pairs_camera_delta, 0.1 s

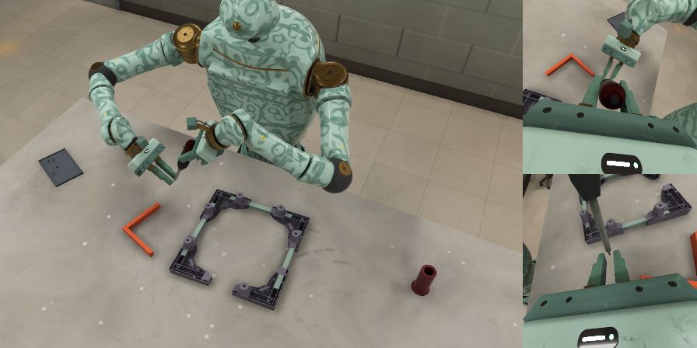R -272 13 1384, 72 66 20, -44 67 -59, 15. L -207 -58 1253, -72 27 64, 21 -79 57, 32. Base. Camera 1134, 0 -67 -74

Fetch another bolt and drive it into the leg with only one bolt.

R: position x=-6 y=-3 z=-1 rotation rx=+0.5 ry=+0.3 rz=+0.4 | L: position x=+2 y=-1 z=-4 rotation rx=+0.0 ry=-0.1 rz=+0.1 grip=-10
